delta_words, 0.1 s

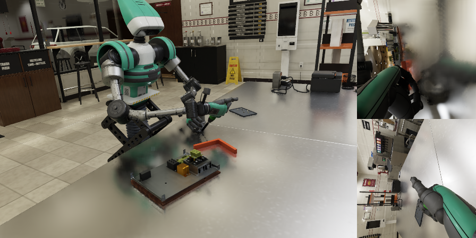R 197 319 1190, 35 -20 91, 84 50 -21, 0, tips 66 95 80, 22 46 77, 5 44 76, -11 41 75, -29 45 75. L 91 481 1182, 64 66 -39, 52 0 85, 0, tips 19 -38 106, 20 -50 107, 7 -44 65, -10 -41 58, -21 -41 53. Base. Camera 484, -2 32 95, 100 6 0

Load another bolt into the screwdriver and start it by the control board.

R right 1 down 1 near 2 tipaway 1t499500500i500500497m500501497r500501498l500500499 L right 1 near 1 tipaway 0t500496498i500503499m500500500r500501500l500501501 B500500500
